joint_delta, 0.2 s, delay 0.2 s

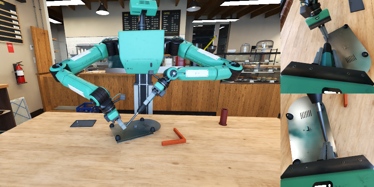R joints 60 37 -88 96 -87 59 116, 502 -68 86, -21 48 -85, 91 41 1, 1. L joints 52 49 -80 130 47 -47 -17, 447 50 203, 29 -64 -71, -92 2 -39, 28. Torso joints 726. Base. Camera 1146 82 431, -97 -9 -24, -9 100 -1

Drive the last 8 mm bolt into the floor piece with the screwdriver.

R499500500499499499500499 L462492541499504480644472 B500500500
